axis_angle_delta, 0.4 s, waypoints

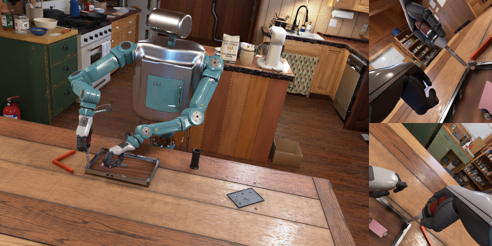R 588 -237 158, -15 -1 -99, 99 -1 -15, 25, tips 15 24 124, 23 65 125, 7 64 125. L 599 -122 75, 36 -21 -91, -78 47 -42, 2, tips 18 -34 106, 18 -60 108, 6 -43 74. Base. Camera 1722 295 911, -89 -9 -44, -16 98 12

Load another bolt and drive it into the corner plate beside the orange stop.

right position: 2.7 -0.2 0.2; rotation: 0.03 1.00 -0.04 11.3; gripper: 1.0; thumb: 0.4 3.5 -1.3; index: -0.2 -1.5 -0.5; middle: -0.1 -1.4 -0.6
left position: 0.0 0.0 0.0; gripper: 0.2; thumb: 0.0 0.0 0.0; index: 0.0 0.0 0.0; middle: 0.0 0.0 0.0
base: 0.0 0.0 0.0
